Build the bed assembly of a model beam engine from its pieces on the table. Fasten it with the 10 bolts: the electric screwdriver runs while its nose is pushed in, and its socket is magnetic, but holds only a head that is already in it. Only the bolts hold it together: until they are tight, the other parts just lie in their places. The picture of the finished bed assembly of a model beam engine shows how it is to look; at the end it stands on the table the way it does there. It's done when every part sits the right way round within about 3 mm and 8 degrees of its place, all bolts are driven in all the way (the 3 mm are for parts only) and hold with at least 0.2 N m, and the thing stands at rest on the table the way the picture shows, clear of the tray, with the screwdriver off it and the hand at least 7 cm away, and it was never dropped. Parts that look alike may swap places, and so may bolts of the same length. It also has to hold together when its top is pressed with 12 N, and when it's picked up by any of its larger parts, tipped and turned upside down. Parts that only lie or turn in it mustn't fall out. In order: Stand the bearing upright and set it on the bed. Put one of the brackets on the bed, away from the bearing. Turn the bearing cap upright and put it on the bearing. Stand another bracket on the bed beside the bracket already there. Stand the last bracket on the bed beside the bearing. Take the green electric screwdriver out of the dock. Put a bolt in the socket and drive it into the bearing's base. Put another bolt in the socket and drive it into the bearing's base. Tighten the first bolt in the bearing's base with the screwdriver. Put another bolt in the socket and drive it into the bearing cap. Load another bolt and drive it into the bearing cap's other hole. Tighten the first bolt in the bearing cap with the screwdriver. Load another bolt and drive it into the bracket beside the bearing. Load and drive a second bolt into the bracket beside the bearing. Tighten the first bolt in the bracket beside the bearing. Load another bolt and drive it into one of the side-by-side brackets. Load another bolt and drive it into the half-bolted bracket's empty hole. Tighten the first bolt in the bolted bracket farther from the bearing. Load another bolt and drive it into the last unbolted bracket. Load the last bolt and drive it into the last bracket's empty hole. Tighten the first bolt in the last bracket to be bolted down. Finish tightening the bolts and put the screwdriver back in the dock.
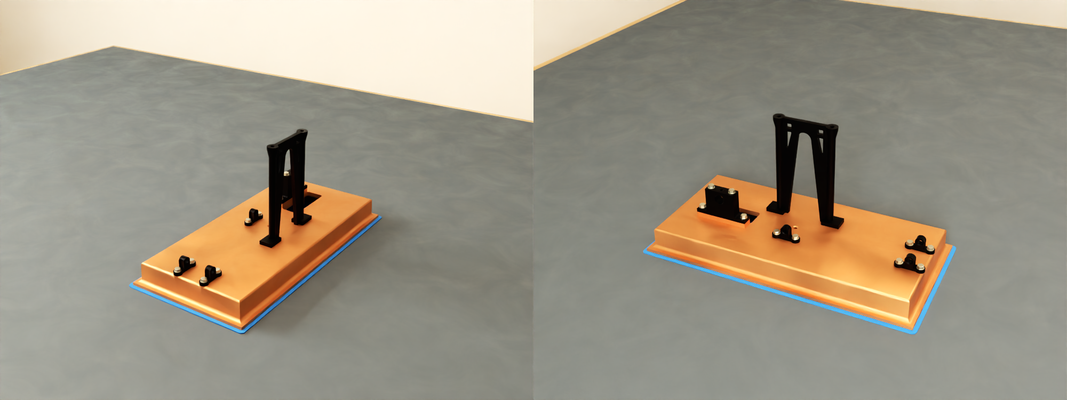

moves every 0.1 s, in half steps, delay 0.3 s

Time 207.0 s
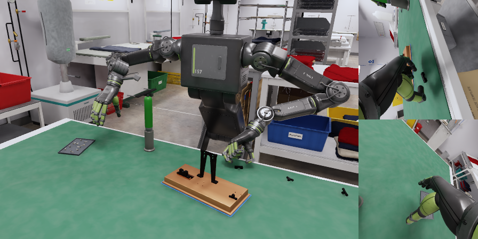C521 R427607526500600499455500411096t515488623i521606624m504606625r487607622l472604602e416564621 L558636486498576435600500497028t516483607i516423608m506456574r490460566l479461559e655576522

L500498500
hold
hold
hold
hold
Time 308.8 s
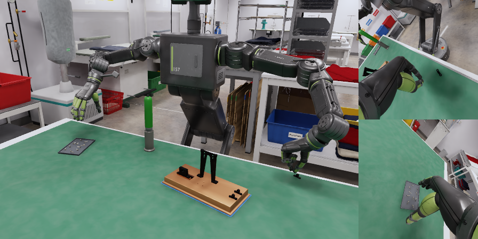C521 R402607538500600500455500411096t515488623i521606624m504606625r487607622l472604602e391565634 L597624458499600499562500421000t516461623i517448624m507456566r490458559l478459554e618552505

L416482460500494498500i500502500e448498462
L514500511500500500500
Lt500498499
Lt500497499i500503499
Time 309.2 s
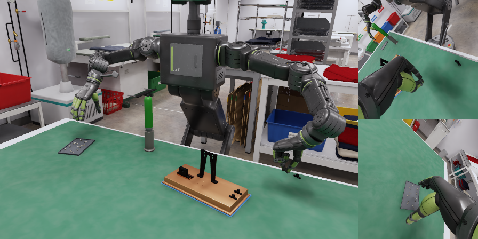C521 R402607538500600500455500411096t515488623i521606624m504606625r487607622l472604602e391565634 L581618446500600500565500424000t516461623i517448624m507456566r490458559l478459554e606553496

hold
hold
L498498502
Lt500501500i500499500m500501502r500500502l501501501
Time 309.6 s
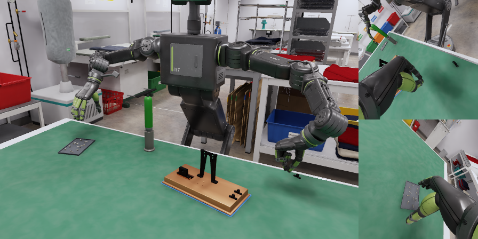C521 R403607539500600499455499411096t515488623i521606624m504606625r487607622l472604602e391565634 L589619450499600500565501424000t515460623i517448625m507456566r490458559l478459554e610553499

Lt500506501i499493501m500501505r500500503l501502503
Lt500509501i499488501m500499504r500501504l500500503
Lt500509501i499489501m500499504r500500502l500500503
Lm500500502r500500502l500500503
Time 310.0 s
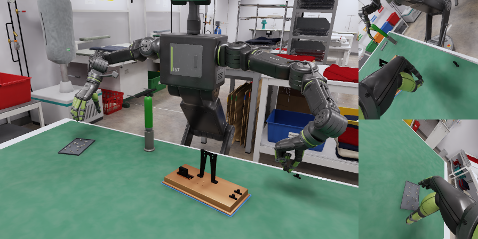C521 R402607538500600500455500411096t515488623i521606624m504606625r487607622l472604602e391565634 L588619449499600500565501424000t515462623i517447625m507456568r490459561l479460555e610553498

Lm500500502r500500502l500500502
Ll500500501
L500496502m499500501r500500502l500501501
L500484502
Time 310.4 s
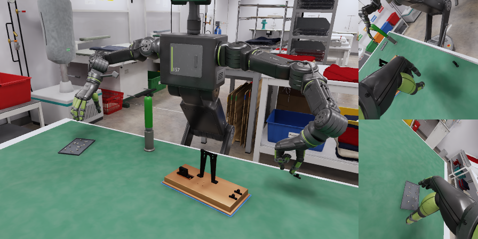C521 R402607538500600500455500411096t515488623i521606624m504606625r487607622l472604602e391565634 L588619449499600500565501424010t515471624i516436626m507456573r490459564l478460559e610553498

L498472502m500501501r500501501
L494462499
L492456497
L493462495
L493474495
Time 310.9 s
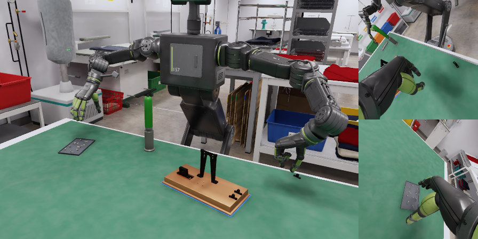C521 R402607538500600500455500411096t515488623i521606624m504606625r487607622l472604602e391565634 L588615449499600500565500424010t515471624i516436626m506456574r490460566l478461560e610551499

L494486497
hold
hold
hold
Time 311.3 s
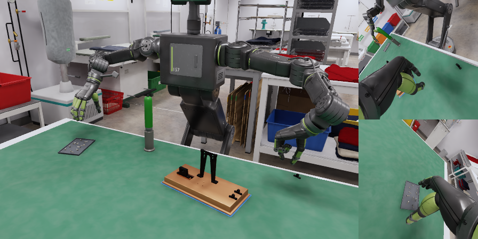C521 R402607538500600500455500411096t515488623i521606624m504606625r487607622l472604602e391565634 L586608448499600500565500424010t515471624i516436626m507456574r490460566l478461560e610550498

hold
hold
L500496502
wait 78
L503500505t500498500i500502500
L513508517500502500500t500494498i500506498m500500499r500500499l501500499
L527520531t500488497i501512497m500500497r500500497l501500497
L540532546498502500500t501486496i502514496
L550540558498504502500m500500497r500500497l501500497
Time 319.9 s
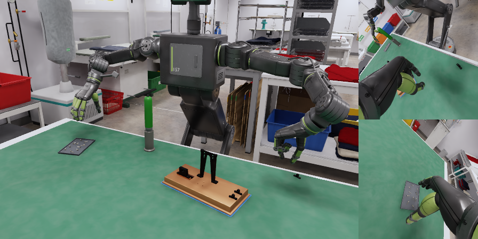C521 R402607538500600500455500411096t515488623i521606624m504606625r487607622l472604602e391565634 L586608448499600500565501424009t515471624i516436626m507456574r490460566l478461560e610550498

L556544563500504502500i501505499m500500497r500500497l501499497
L554546563500504500500t499509503i498491503m500500502r500500502l500500503
L547548555m500501504r500499504l499500503
L536546545500502500500m500501504l500500503
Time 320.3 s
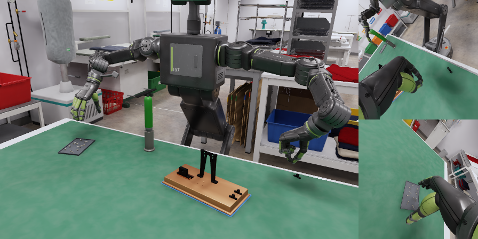C521 R402607538500600500455500411096t515488623i521606624m504606625r487607622l472604602e391565634 L595615457499600499563500422000t516459622i517448623m507456571r490460563l479461557e619550506

L522540526m500500502r500500502l500500502
L506530509t500501500
L500516502i500499500l500500501
hold
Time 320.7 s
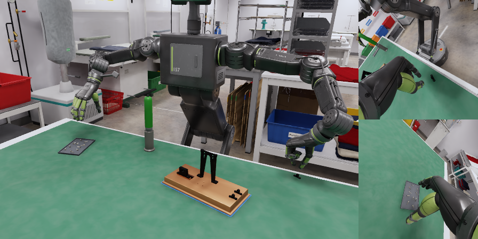C521 R402607538500600500455500411096t515488623i521606624m504606625r487607622l472604602e391565634 L606628469499600499561500421004t515468625i515440626m507457574r490459565l479461559e626550514

hold
hold
hold
hold
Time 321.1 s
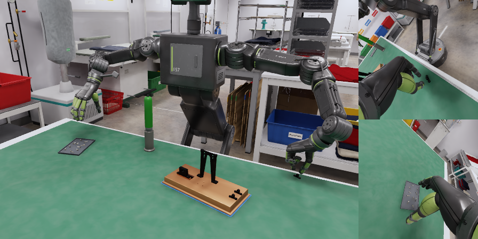C521 R402607538500600500455500411096t515488623i521606624m504606625r487607622l472604602e391565634 L606631470499600499561500421005t515468624i515439626m507457574r490460566l479461560e625551514

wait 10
L500500502
L501502504
L503506505
L503508505
L503506505
L503506505
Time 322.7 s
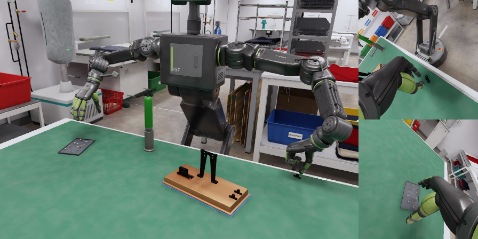C521 R402607538500600500455500411096t515488623i521606624m504606625r487607622l472604602e391565634 L607632470499600499561500421005t515468624i515439626m507457574r490460566l479461560e625551514

L503508507
L503508507
L505506505
L505506505
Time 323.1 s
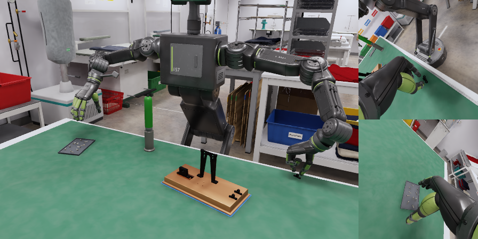C521 R402607538500600500455500411096t515488623i521606624m504606625r487607622l472604602e391565634 L608634471499600499561500421005t515468624i515439626m507457574r490460566l479461560e625552514

L503506505
L499508504
L497510504
L500508502
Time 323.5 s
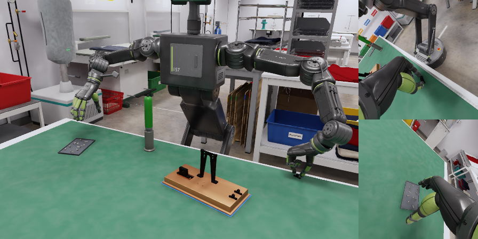C521 R402607538500600500455500411096t515488623i521606624m504606625r487607622l472604602e391565634 L609636472499600499561500421005t515468624i515439626m507457574r490460566l479461560e625552514

hold
L500498502
hold
L500498500
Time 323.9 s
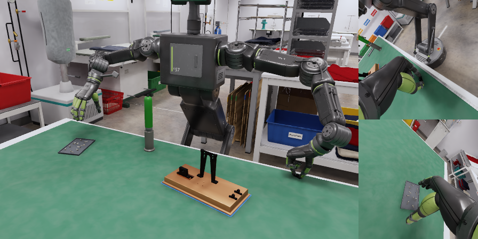C521 R402607538500600500455500411096t515488623i521606624m504606625r487607622l472604602e391565634 L609638472499600499561500421005t515468624i516439626m507457574r490460566l479461560e625552514

Lt501500500
hold
hold
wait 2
Lt500495500i501505500
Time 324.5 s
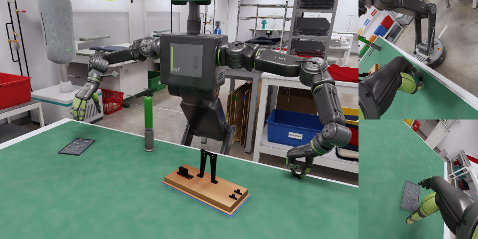C521 R402607538500600500455500411096t515488623i521606624m504606625r487607622l472604602e391565634 L609637472499600499561500421005t515468624i515439626m507457574r490460566l479461560e625552514

hold
Li501506500
Lt500499499i500503499
Lt500494498i501506498m500500499r500500499l500500499
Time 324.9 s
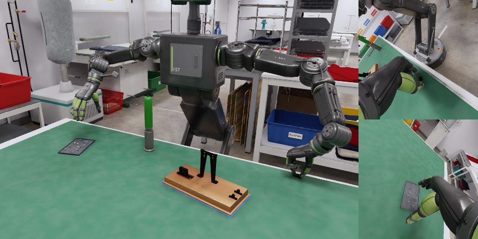C521 R402607538500600500455500411096t515488623i521606624m504606625r487607622l472604602e391565634 L609637472499600499561500421002t515466625i516441626m507457574r490460566l479461560e625552514

Li501507497m500500497r500500497l500500497
Ll501500497
Lm500500497r500500497
Lm500500497r500500497l501499498
Lm500500497l500500498
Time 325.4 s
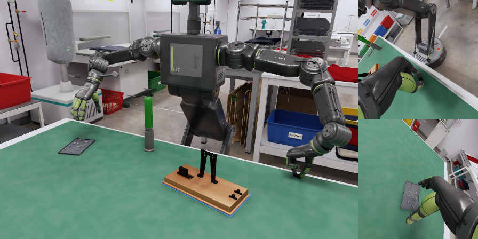C521 R402607538500600500455500411096t515488623i521606624m504606625r487607622l472604602e391565634 L609637472499600499561500421002t515466625i516442626m507456573r490460564l479461558e625552514

Lm500500497r500499498l500500498
Lm500500497r499499498l500499498
hold
Lr499499499
Lr500499499
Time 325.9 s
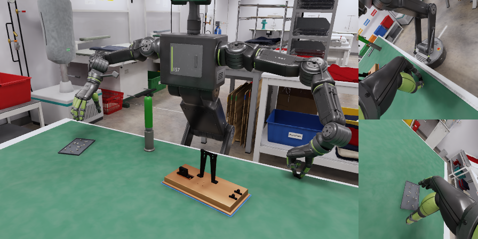C521 R402607538500600500455500411096t515488623i521606624m504606625r487607622l472604602e391565634 L609637472499600499561500421002t515466625i516442626m507456567r490459560l479460554e625552514

hold
L498486500
L494468497
L473462479500498500500
L443468455
L425480442500496500500
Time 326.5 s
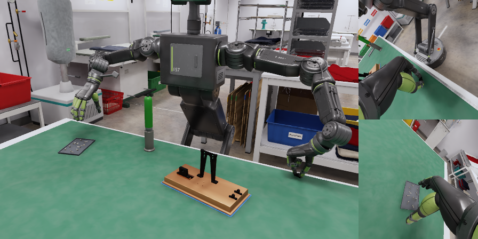C521 R402607538500600500455500411096t515488623i521606624m504606625r487607622l472604602e391565634 L608634472499600499561500421002t515467625i516442626m507456567r490458559l479459554e626551515

L422488437
L422494439500496498500
L420496439500496500500
L419494444500496500500e432512447
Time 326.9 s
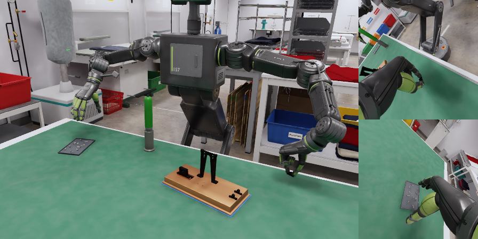C521 R402607538500600500455500411096t515488623i521606624m504606625r487607622l472604602e391565634 L596630462499600499563500422002t515467625i516442626m507456567r490458559l479459554e621553509

L415492452500496500500
L412490458498494500500
L411488463498494500500
L412486468498494500500
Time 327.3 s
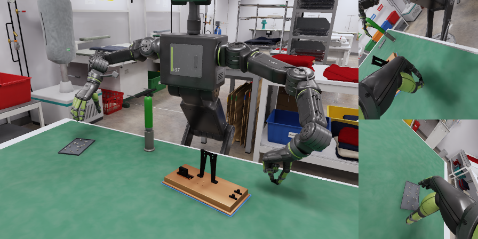C521 R402607538500600500455500411096t515488623i521606624m504606625r487607622l472604602e391565634 L578629449500600501565501424002t515467625i516442626m507456567r490458559l479459554e607558497

L412486472498492500500
L409486475500492500500
L407486477500494500500
L406484481498494500500
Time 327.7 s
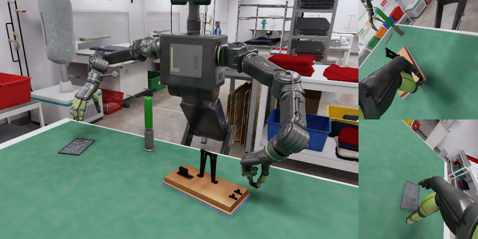C521 R402607538500600500455500411096t515488623i521606624m504606625r487607622l472604602e391565634 L555627440500600500569500428002t515467625i516442626m507456567r490458559l479459554e589560488

L405482487498492500500e433492486
L410482504500492502500
L416484527500492502500
L429492546498492500500e532494504
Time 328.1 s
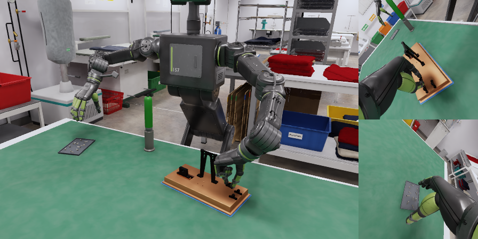C521 R402607538500600500455500411096t515488623i521606624m504606625r487607622l472604602e391565634 L534623436500600500573500432002t515467625i516442626m507456567r490458559l479459554e573560484

L442496552498492500500
L464510540500494502500
L484524519
L497522506
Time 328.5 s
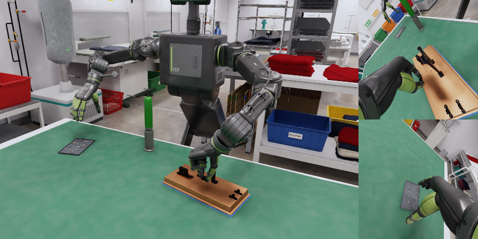C521 R402607538500600500455500411096t515488623i521606624m504606625r487607622l472604602e391565634 L518622444501600500577499436002t515467625i516442626m507456567r490458559l479459554e576558484

hold
hold
hold
L504498503
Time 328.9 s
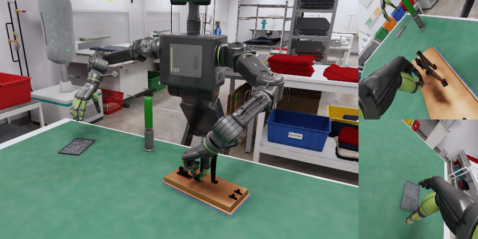C521 R402607538500600500455500411096t515488623i521606624m504606625r487607622l472604602e391565634 L515626446500600500578500437002t515467625i516442626m507456567r490458559l479459554e577561485

hold
hold
hold
hold
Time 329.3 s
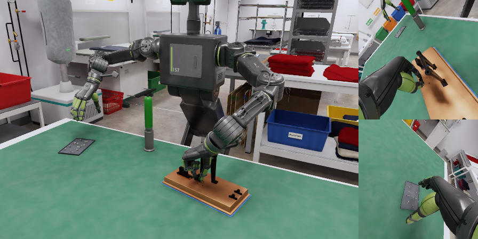C521 R402607538500600500455500411096t515488623i521606624m504606625r487607622l472604602e391565634 L516626447500600500578500437002t515467625i516442626m507456567r490458559l479459554e577561485

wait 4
L505502505
L511508508
L513514508500498500500
L511514508
L509512506
L506510503
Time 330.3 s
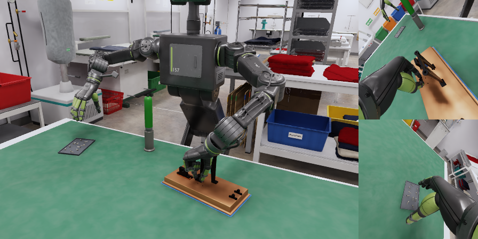C521 R402607538500600500455500411096t515488623i521606624m504606625r487607622l472604602e391565634 L517627447500600500578500437002t515467625i516442626m507456567r490458559l479459554e578561485

L502508502
L500504502
hold
L502500502
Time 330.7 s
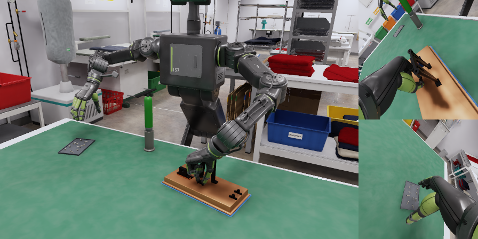C521 R402607538500600500455500411096t515488623i521606624m504606625r487607622l472604602e391565634 L518630448500600500578500438002t515467625i516442626m507456567r490458559l479459554e580563486

hold
hold
hold
hold
